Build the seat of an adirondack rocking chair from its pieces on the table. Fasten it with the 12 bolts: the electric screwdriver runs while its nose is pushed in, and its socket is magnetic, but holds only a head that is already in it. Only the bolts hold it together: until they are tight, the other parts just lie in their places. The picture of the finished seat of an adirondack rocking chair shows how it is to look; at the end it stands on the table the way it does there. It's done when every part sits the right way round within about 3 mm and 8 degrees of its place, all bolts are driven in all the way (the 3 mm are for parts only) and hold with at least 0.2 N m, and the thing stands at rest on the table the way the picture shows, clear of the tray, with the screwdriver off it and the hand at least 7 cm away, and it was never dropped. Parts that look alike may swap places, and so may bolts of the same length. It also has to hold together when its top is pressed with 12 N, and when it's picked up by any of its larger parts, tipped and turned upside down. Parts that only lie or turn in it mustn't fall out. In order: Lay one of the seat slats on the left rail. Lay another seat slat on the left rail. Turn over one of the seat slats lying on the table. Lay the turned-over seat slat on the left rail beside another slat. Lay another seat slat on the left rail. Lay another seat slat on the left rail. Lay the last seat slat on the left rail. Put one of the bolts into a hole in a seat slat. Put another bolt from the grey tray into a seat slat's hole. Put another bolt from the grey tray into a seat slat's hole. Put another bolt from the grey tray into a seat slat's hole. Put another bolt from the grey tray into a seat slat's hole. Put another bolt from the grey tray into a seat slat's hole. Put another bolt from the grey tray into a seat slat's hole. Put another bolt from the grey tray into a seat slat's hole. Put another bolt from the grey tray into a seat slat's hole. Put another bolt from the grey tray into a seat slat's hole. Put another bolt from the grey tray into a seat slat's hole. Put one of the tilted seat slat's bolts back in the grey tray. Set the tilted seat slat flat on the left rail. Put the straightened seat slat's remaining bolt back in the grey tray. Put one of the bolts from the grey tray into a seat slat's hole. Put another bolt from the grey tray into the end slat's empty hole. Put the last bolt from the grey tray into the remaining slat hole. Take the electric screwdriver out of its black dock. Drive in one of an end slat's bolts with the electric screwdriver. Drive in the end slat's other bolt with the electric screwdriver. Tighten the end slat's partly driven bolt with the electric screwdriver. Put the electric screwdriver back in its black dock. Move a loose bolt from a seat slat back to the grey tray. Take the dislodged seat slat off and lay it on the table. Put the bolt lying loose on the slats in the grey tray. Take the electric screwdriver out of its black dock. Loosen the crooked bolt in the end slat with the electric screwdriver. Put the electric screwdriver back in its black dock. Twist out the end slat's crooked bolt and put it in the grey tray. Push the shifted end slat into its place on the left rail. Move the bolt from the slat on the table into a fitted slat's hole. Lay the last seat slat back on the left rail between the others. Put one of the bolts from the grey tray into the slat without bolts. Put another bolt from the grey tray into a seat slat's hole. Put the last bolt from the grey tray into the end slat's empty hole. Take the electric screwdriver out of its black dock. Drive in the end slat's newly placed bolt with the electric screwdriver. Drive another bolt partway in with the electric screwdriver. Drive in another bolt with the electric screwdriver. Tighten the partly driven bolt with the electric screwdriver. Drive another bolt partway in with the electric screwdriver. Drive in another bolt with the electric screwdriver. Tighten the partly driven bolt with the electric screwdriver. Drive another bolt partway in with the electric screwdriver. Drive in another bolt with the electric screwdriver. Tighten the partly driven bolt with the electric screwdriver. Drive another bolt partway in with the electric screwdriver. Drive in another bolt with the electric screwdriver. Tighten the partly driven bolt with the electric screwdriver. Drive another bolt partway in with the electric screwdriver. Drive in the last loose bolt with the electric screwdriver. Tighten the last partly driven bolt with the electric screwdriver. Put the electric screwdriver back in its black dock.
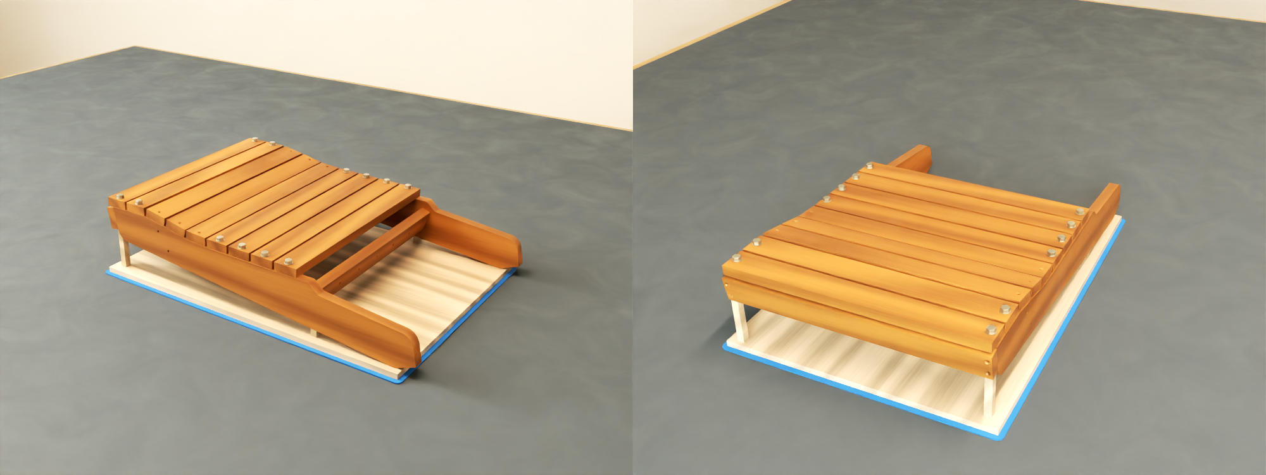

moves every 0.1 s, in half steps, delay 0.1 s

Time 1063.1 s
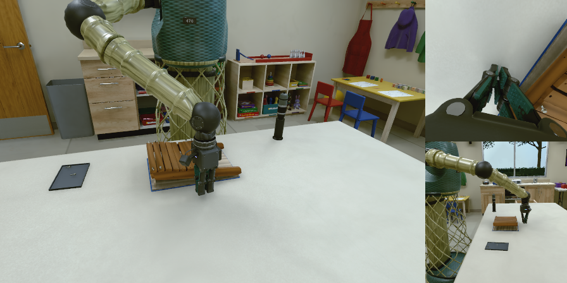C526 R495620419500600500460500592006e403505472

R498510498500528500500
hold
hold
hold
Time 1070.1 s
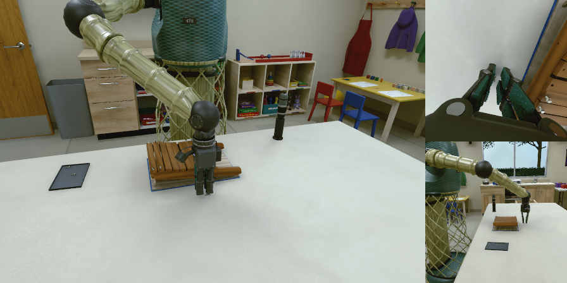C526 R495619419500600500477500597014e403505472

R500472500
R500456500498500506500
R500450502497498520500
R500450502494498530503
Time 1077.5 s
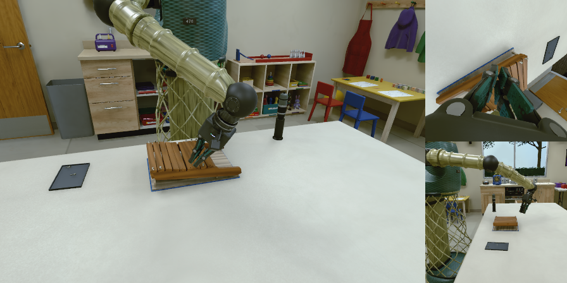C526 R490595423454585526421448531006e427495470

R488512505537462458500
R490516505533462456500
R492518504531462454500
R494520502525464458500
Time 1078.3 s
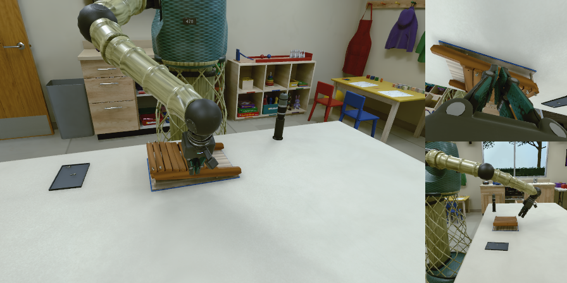C526 R487604425486587548405501470006e412508472

hold
hold
hold
hold
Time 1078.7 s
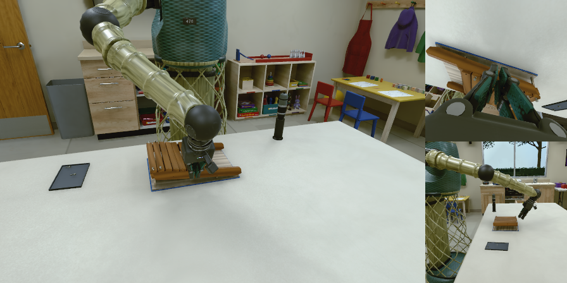C526 R487607425486587548405501470006e413511473

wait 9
R500500504
R497502510
R495504514
R495504514
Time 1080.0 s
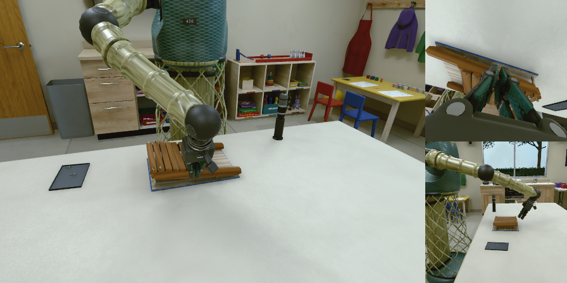C526 R487607425486587548405501470006e412510473

R497502512
R499500510
R500500506
R498502504
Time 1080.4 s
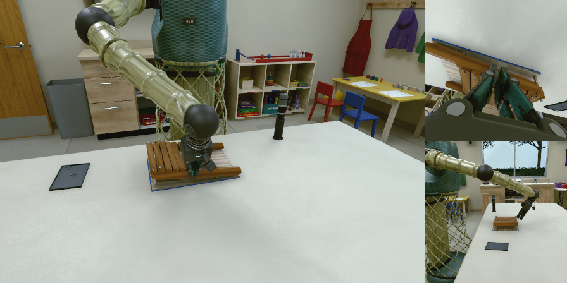C526 R486608428486587548405501470006e410510473

hold
hold
hold
hold
hold
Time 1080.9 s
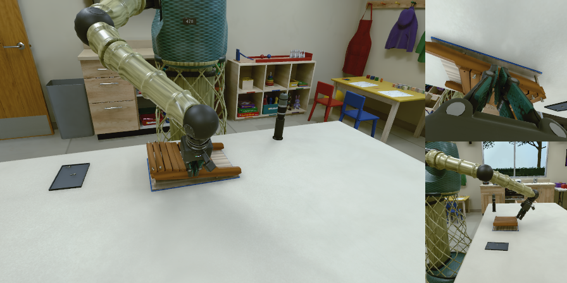C526 R485608429486587548405501470006e409511473

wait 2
R500502500
hold
R502502500
R502504500
R500504502
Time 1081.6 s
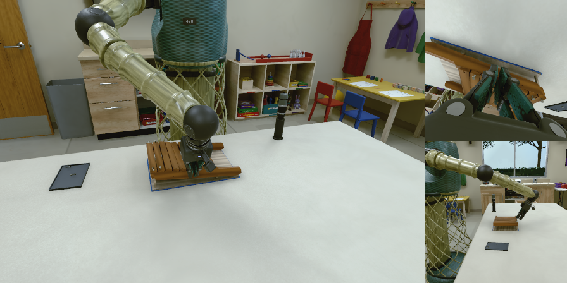C526 R485608429486587548405501470006e409511473

R498506502
R502500500
hold
hold
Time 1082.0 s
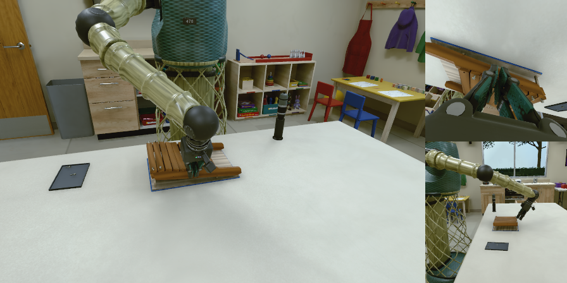C526 R485609429486586548405501470006e410511473

hold
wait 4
R502500500
hold
R500500502
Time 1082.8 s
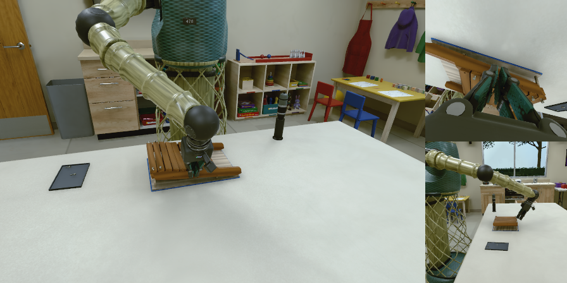C526 R486609429486587548405501470006e410511473

hold
R500502500
hold
hold
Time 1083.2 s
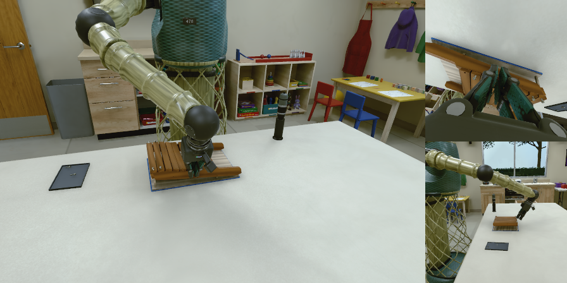C526 R486609429486587548405501470006e410511473

R502502502
R500502502
R500502504
R498502504
R498502502
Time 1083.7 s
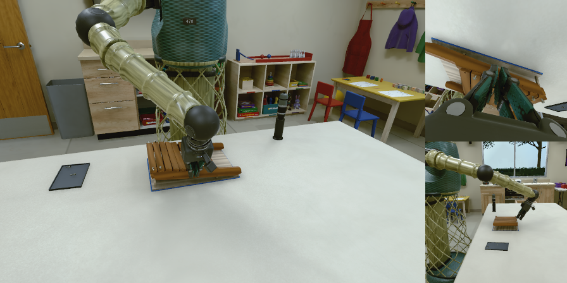C526 R486609429486587548405501470006e410511473

R496502498
hold
R500502496
R502502498
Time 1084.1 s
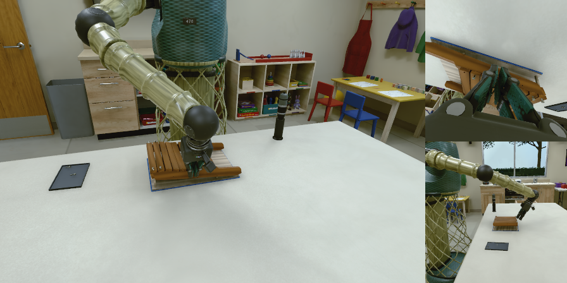C526 R485609429486586548405501470006e410511473

hold
R502504502
hold
R500500500
R502502500
hold
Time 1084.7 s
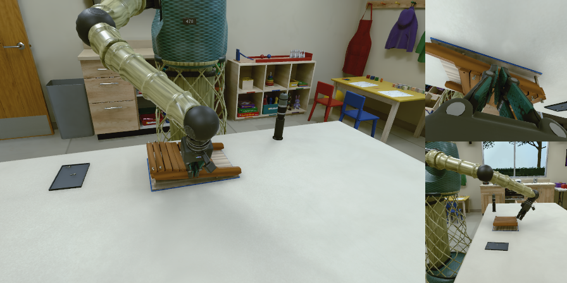C526 R485609429486586548405501470006e410511473

hold
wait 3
R504502502
hold
hold
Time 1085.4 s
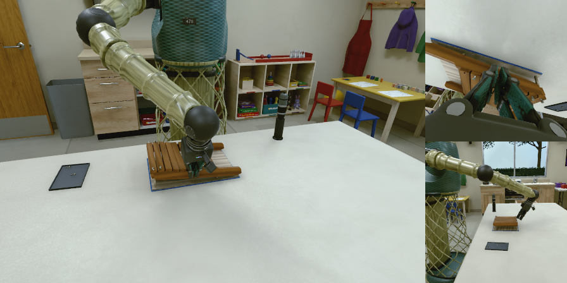C526 R486609429486586548405501470006e410511473

R502500502
hold
R500502504
R498502504
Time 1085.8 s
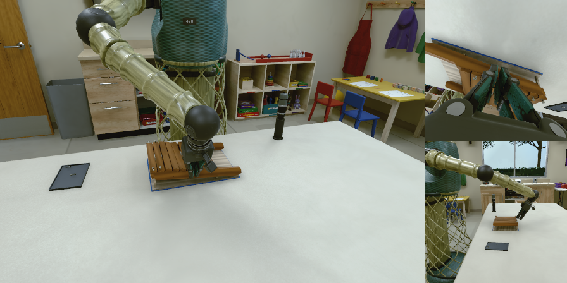C526 R486609429486587548405501470006e410511473

hold
R498502500
R498502498
R498502496
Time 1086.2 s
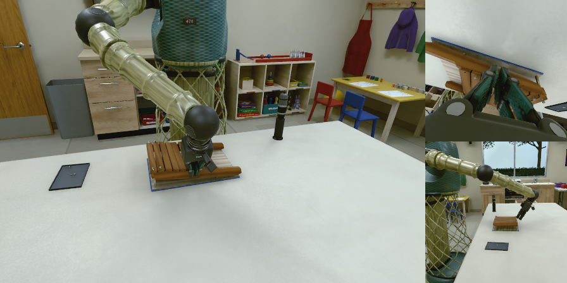C526 R486609429486587548405501470006e410511473

R500502496
R502502498
hold
R504502500
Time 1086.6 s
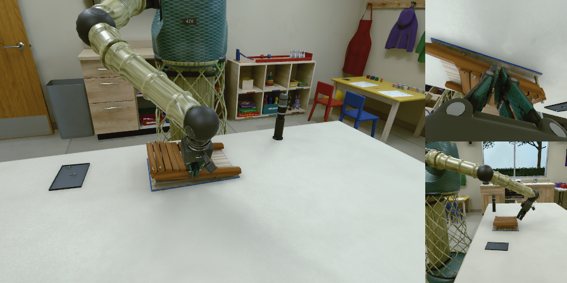C526 R486609429486586548405501470006e410511473

R504502502
R504502502
R504502504
hold
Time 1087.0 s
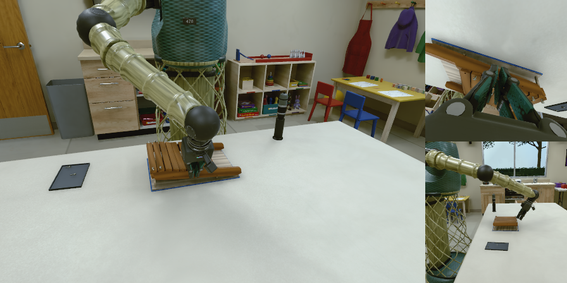C526 R486609429486586548405501470006e411511473

R500502504
hold
R498502502
R498502500
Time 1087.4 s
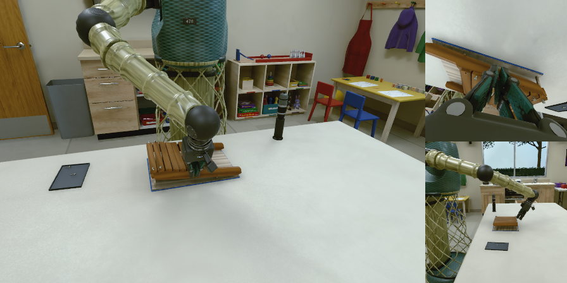C526 R486609429486587548405501470006e410511473

R498504500
R498506500
R498506500
R502500500
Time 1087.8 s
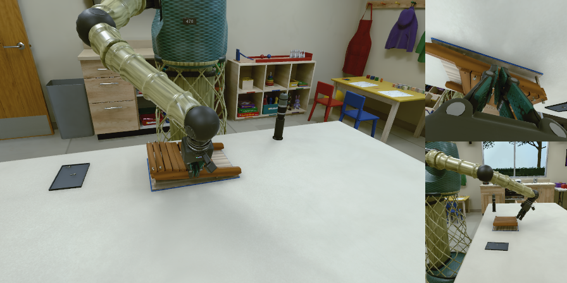C526 R486609429486586548405501470006e410511473

hold
hold
hold
hold
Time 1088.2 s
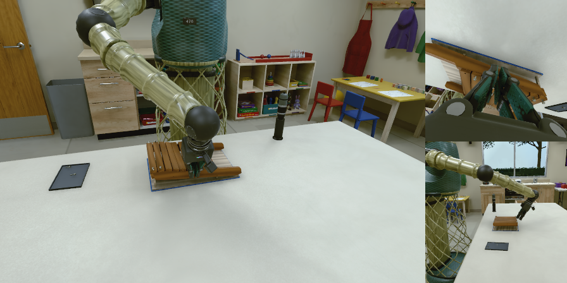C526 R486609429486587548405501470006e410511473

hold
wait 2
R502488500
R500470500
R500456500498504504500
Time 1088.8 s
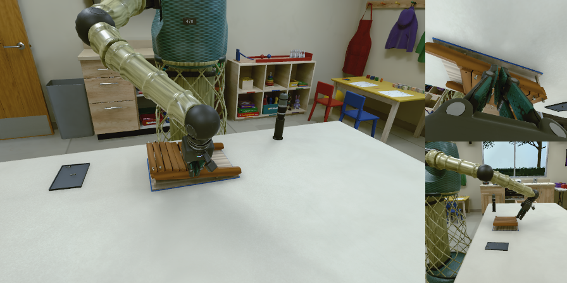C526 R486607429486587548405501470006e410511473

R502454500495508510500
R504464498489518523500
R506472496482530535500
R508480494475536544500
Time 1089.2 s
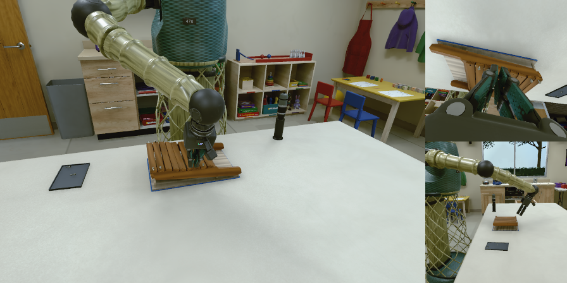C526 R486599428480587544403488480006e409504471

R509480491471536544500
R512482493467536542500
R514482493464538540500
R512484493462538538500
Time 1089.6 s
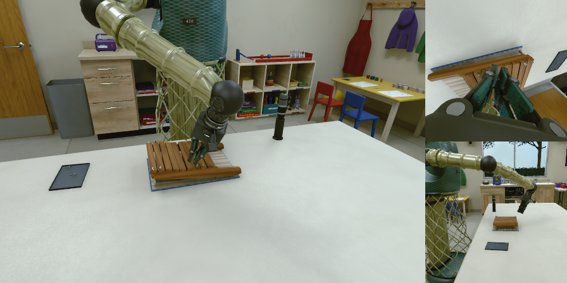C526 R488595427465587534409460509006e418496470

R513486489460536539500
R513488491458536535500
R515486489454536533500
R515486489452534531500
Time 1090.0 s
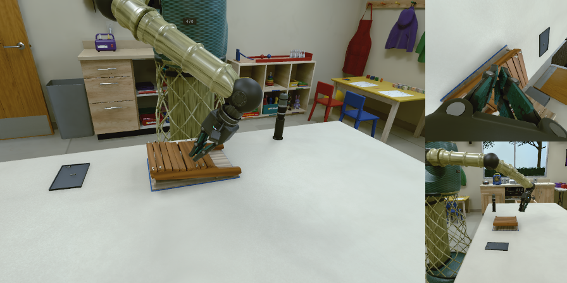C526 R491592425449583521430445546006e429491470

R517490491452532529500
R517492489450530527500
R517492489445530525500
R517494489445528521500
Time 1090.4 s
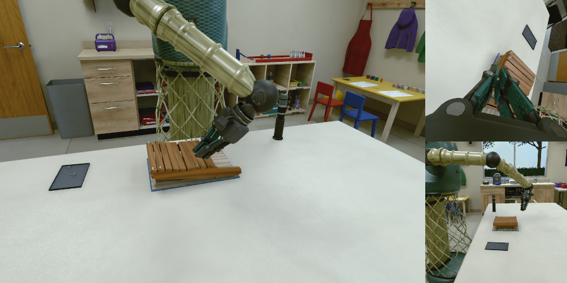C526 R494590422433574505461459582006e441488471

R517498489445526519500
R515508491449524515500
R515518491459518511500
R512540493474510508500
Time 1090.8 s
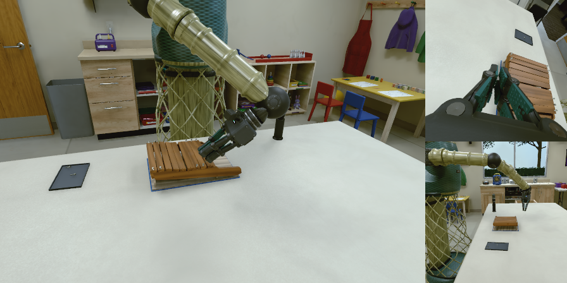C526 R498590420424565493480487597006e452489474

R506566498
R502584500
R500590500
R500578500
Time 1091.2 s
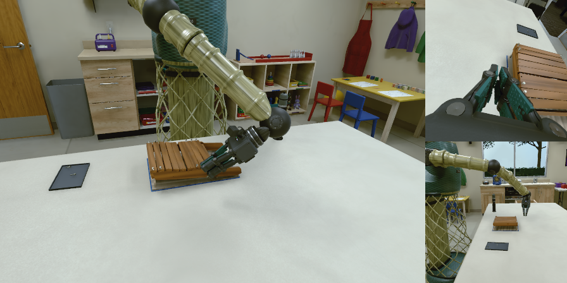C526 R499602419421561490486498599006e460500478

R500558502
R500532502
R500512502
hold
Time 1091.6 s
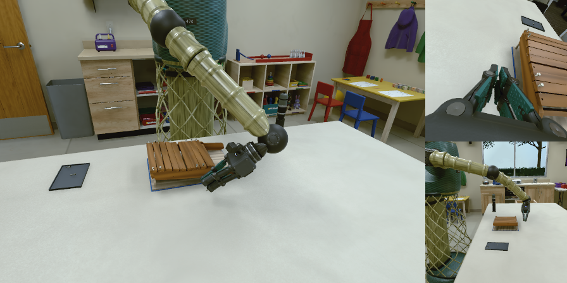C526 R499615419421561489485498599006e464511482

hold
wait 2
R498504502
R498508502
R498512502
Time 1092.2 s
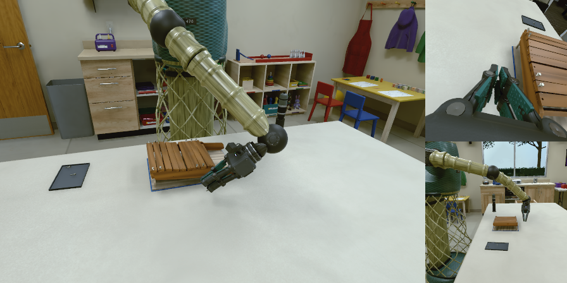C526 R499615419422561489485498599006e464511482

R500512500
R502510500
R502510500
R502510500
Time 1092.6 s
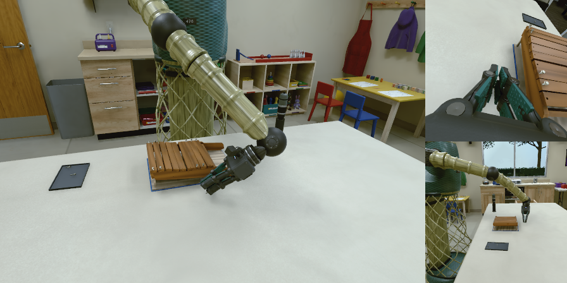C526 R499618419422561490485498599006e464514483

R502510500
R502510500
hold
hold
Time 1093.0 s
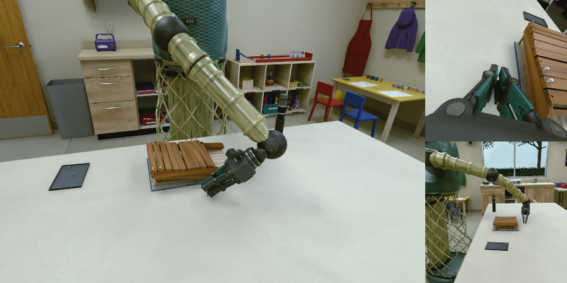C526 R499620419422561490485498599006e466516485

hold
hold
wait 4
R500500500500500500514
R500500500500500500508
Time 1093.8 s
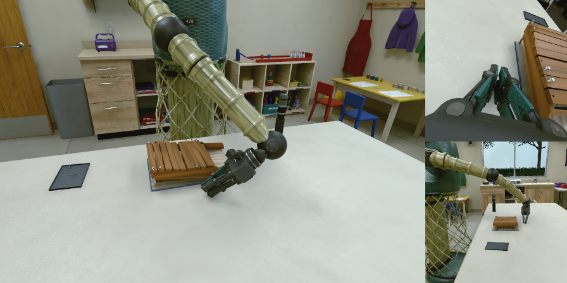C526 R499620419422561489485498599006e466516485

hold
hold
hold
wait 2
R498494500
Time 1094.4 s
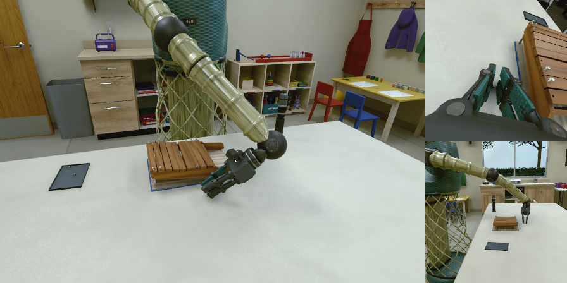C526 R499620419422561489485498599013e466516485

R498484500
R498474500
R500474502
R502480500
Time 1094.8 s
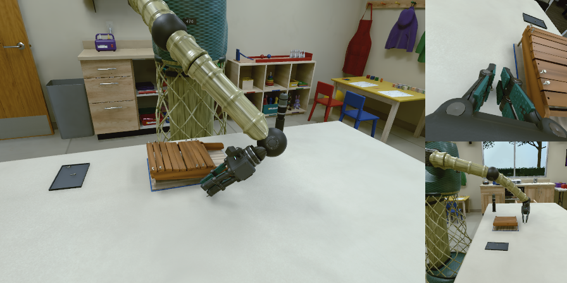C526 R499618419422561489485498599014e464513483

R502492502
hold
hold
hold
hold
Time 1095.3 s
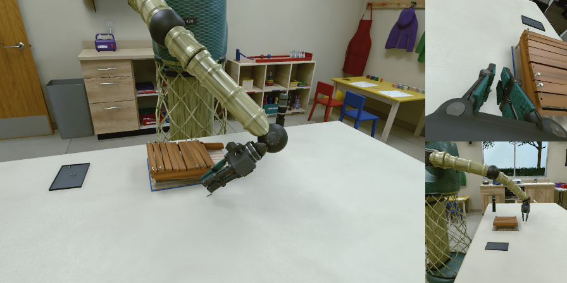C526 R499615419422561489485498599014e463511482

hold
R500494500
R500476500
R498460500502500494500
R496452498503500482500
R494454498504500472503
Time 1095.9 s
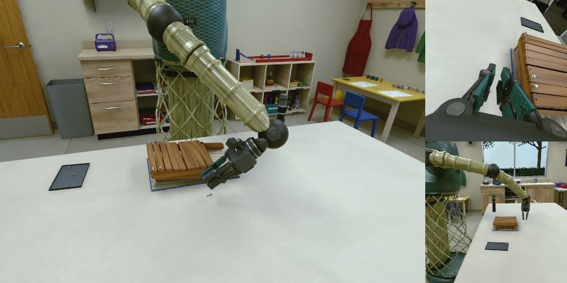C526 R499610419423562489485498599014e461506480

R492454498506502466503
R492456500508502461497
R490458499508502461500
R486472499506502466500
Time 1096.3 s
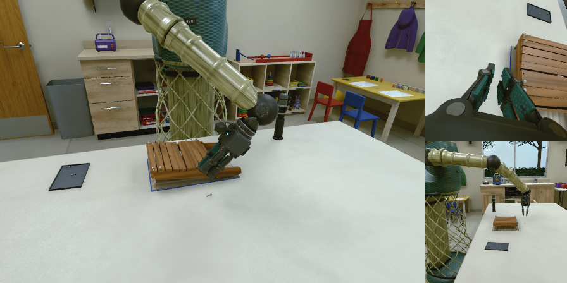C526 R498601419440579492484498599013e443491472

R486504499504502474500
R490542501503502484500
R496574500
R500582498
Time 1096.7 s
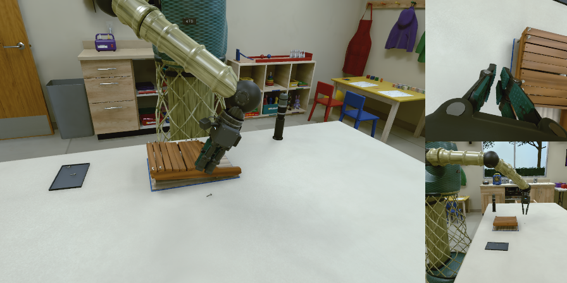C526 R495601419456590495485498599012e429489470

R500568500
R500542500
R500518500
hold
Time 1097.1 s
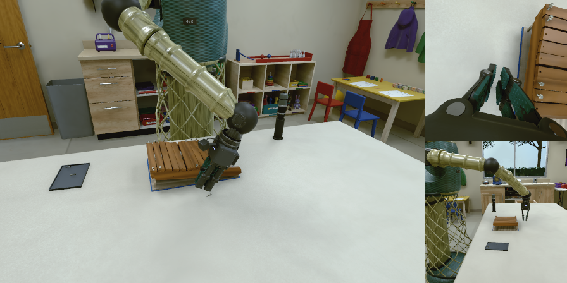C526 R495615419456590495485498599012e432499471

hold
hold
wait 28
R500500500500496500500
R502500498500484500500
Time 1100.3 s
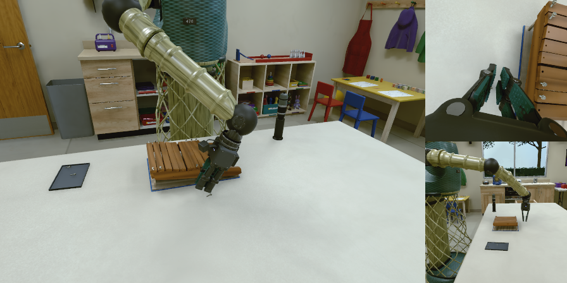C526 R495616419456590495485498599012e432499471

R504500498502472500500
R504500498500468500500
R504500496500468500500
R506498496500468500500
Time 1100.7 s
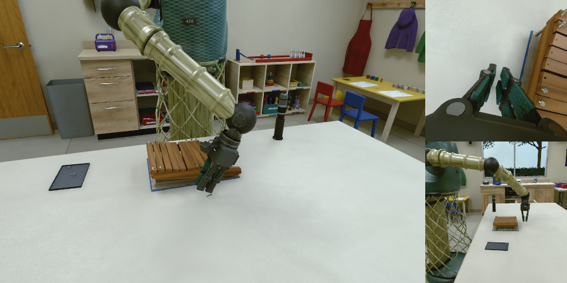C526 R496616418458590489471498596012e431497471

R506498496500472500500
R502500498
R500500500500496500500
hold
